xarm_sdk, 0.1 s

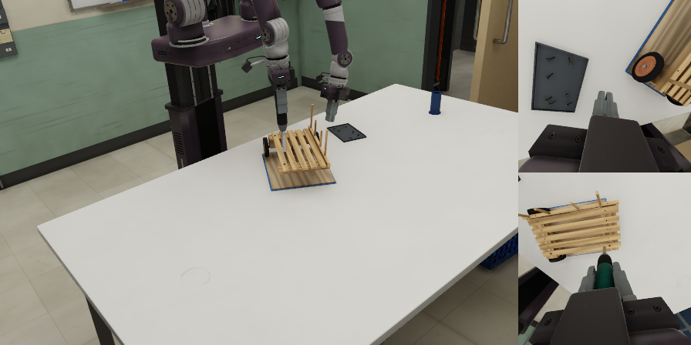R 435 -214 272, 1 4 -100, 71 -71 -2, 31. L 382 167 87, -8 -28 -96, -42 -86 29, 2. Base. Camera 1249 -1344 794, -56 68 -47, 80 60 -8
right.set_servo_cartesian([435.2, -213.8, 272.1, -178.9, -1.9, 45.0])
right.set_gripper_position(281)
left.set_servo_cartesian([381.6, 166.5, 86.5, 163.2, -3.0, -25.1])
left.set_gripper_position(18)
base.move(0.0, 0.0, 0.0)

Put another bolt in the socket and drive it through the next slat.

right.set_servo_cartesian([412.7, -186.8, 278.1, -175.2, -6.5, 41.8])
right.set_gripper_position(191)
left.set_servo_cartesian([371.9, 155.6, 98.4, 159.0, 2.6, -8.6])
left.set_gripper_position(34)
base.move(-0.1, -0.2, 0.0)
